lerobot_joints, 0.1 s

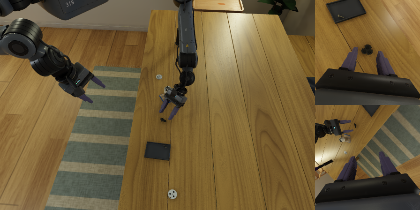R joints 97 66 -90 119 -71 15 -34, 443 -230 327, 10 41 -91, 5 -91 -40, 60. L joints 76 18 -127 63 -10 27 -115, 566 26 41, 3 -66 -75, -100 -4 0, 50. Torso joints 782. Base. Camera 943 -403 918, -42 40 -81, 70 72 0
{"right_j1.pos": 97.2, "right_j2.pos": 66.3, "right_j3.pos": -90.4, "right_j4.pos": 119.5, "right_j5.pos": -70.5, "right_j6.pos": 14.5, "right_j7.pos": -34.2, "right_grip.pos": 64, "left_j1.pos": 76.2, "left_j2.pos": 18.1, "left_j3.pos": -126.9, "left_j4.pos": 62.5, "left_j5.pos": -10.3, "left_j6.pos": 27.4, "left_j7.pos": -115.4, "left_grip.pos": 53, "t1.pos": 782.0, "forward.pos": 0.0, "left.pos": 0.0, "turn_left.pos": 0.0}

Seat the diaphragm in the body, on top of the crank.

{"right_j1.pos": 97.2, "right_j2.pos": 66.3, "right_j3.pos": -90.4, "right_j4.pos": 119.5, "right_j5.pos": -70.5, "right_j6.pos": 14.5, "right_j7.pos": -34.2, "right_grip.pos": 64, "left_j1.pos": 75.3, "left_j2.pos": 17.1, "left_j3.pos": -126.8, "left_j4.pos": 61.1, "left_j5.pos": -10.2, "left_j6.pos": 27.6, "left_j7.pos": -115.4, "left_grip.pos": 53, "t1.pos": 782.0, "forward.pos": 0.0, "left.pos": 0.0, "turn_left.pos": 0.0}
